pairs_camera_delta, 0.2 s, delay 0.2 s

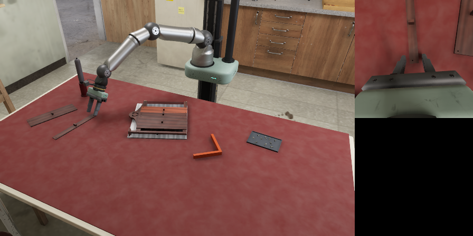R -459 -35 1465, -32 94 13, -81 -34 47, 43. Base. Camera 1616, 0 -81 -58

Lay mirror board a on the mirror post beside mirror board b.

position x=-1 y=+6 z=+3
